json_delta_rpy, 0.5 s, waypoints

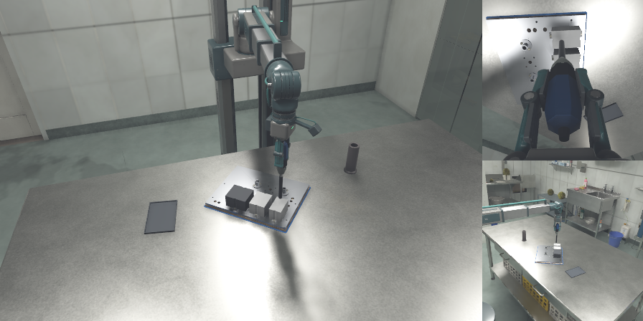R 852 -150 226, 1 -2 -100, 75 -66 2, 30. Base. Camera 1682 -464 831, -80 19 -57, 25 97 -4

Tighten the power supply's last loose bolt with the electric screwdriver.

{"arm": {"position": {"x": -25.7, "y": 21.9, "z": -35.3}, "rotation": {"roll": -0.8, "pitch": -1.0, "yaw": 0.0}, "grip": 0.21}}
